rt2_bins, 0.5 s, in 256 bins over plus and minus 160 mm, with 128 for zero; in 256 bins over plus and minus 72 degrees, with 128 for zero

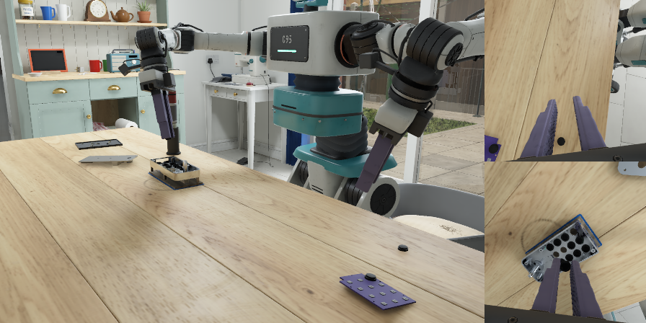R 500 -33 873, -6 30 -95, -63 -75 -19, 17. L 306 535 876, 2 -42 -91, -86 -48 21, 26. Base. Camera 849 1120 1112, -43 -86 -26, -90 45 0

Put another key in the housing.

0 128 150 87 101 123 134 233 104 172 70 153 122 119 202 128 128 128
